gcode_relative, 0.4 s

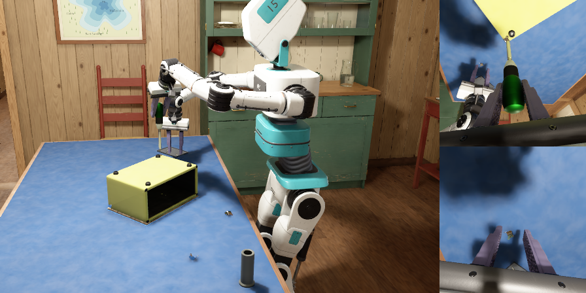R 477 -306 91, 1 -11 -99, 96 -26 3, 44. L 559 -98 338, 20 -51 -84, 93 36 0, 38. Base. Camera 600 1767 829, -15 -93 -33, -99 16 1

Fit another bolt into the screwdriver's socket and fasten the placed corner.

T1 G91 G1 X-3.6 Y-6.6 Z-10.8 A-5.2 B2.6 C0.4 S43.7
T2 G91 G1 X0.0 Y0.0 Z0.0 A0.0 B0.0 C0.0 S0.5
